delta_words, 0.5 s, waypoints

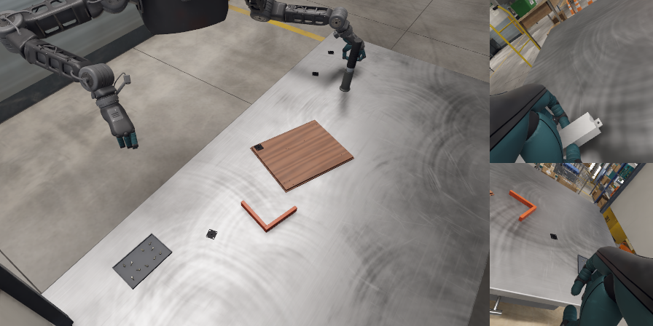R -359 789 747, 0 100 0, 54 0 -84, 7, tips 17 31 107, 18 63 108, 6 43 74, -10 41 66. L 513 935 1432, 0 100 0, -98 0 21, 11, tips 17 -29 106, 18 -65 107, 6 -45 63, -10 -43 56. Base. Camera 962, 0 76 65, 100 0 0

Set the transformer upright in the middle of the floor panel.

R right 0t500500500i500500500m500500500r500500500 L left 158 up 7 near 123 cw 25 close 11t501494498i501508497m500501501r500500500 B500500500
